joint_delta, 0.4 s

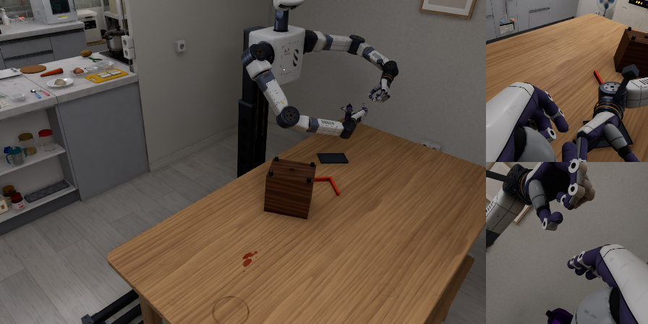R joints 41 1 -67 58 145 -55 -22, 421 222 210, -77 64 6, 64 76 12, 96, tips 15 -12 123, 21 106 124, 4 106 126, -13 107 122, -28 105 102. L joints 69 68 -80 93 136 -55 -17, 501 241 272, -41 -58 -71, -82 58 0, 5, tips 18 -33 107, 18 -61 108, 6 -44 74, -10 -41 66, -22 -39 59. Torso joints 761. Base. Camera 1317 -1634 1065, -58 62 -53, 72 69 2

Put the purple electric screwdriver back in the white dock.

R503502502502500499504500t500501500i500500500m500500500r500500500l500500500 L500500500500500500500499i500500500m500501500r500500500l500500500 B500500500
